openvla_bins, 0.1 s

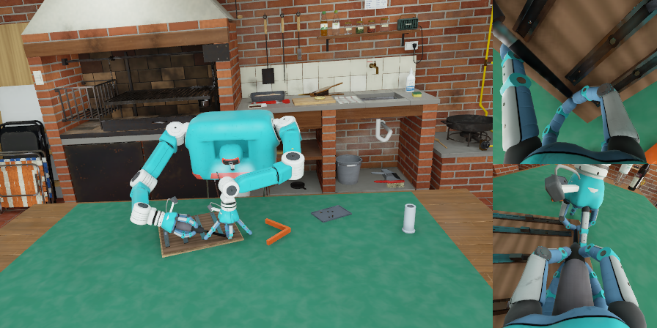R -206 254 1483, 95 29 15, -13 75 -65, 22, tips 0 -17 123, 17 0 123, 0 19 122, -19 0 123. L -72 292 1503, -2 95 31, -27 -31 91, 0, tips 0 5 110, 91 0 113, 0 -6 111, -91 0 113. Base. Camera 1543, -7 -94 -33

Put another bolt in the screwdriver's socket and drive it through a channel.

128 128 128 128 128 128 15 128 128 128 129 128 128 128 128 128 128 128 128 128 128 128 128 128 128 0 128 128 128 128 128 128 128 128 128 128 128 128 128 128 128
